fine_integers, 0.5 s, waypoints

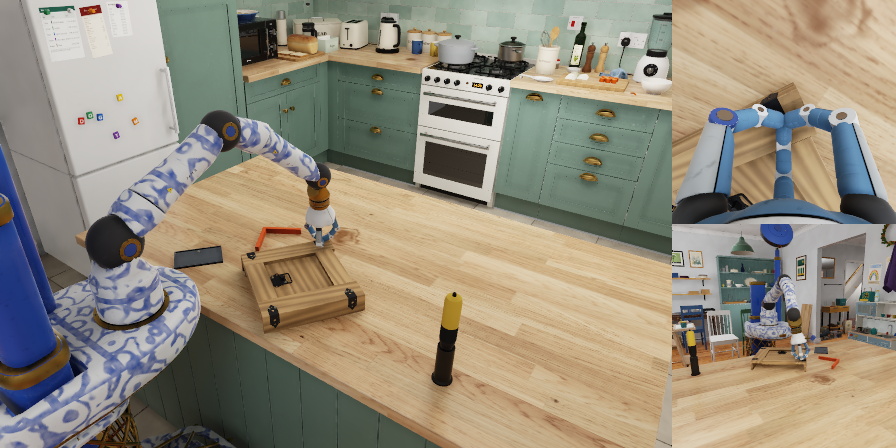R 661 -74 61, 18 10 -98, -1 -99 -10, 0, tips 0 -8 132, 7 4 132, -7 4 132. Base. Camera -388 -881 868, 71 51 -49, 58 -81 0
66058,-7376,6092,-30265,219,-2762,0,0,-826,13180,668,354,13155,-703,362,13248,0,0,0

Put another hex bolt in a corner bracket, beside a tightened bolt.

66038,-7353,5907,-30265,222,-2762,0,0,-569,13046,293,154,12910,-314,154,12960,0,19,0
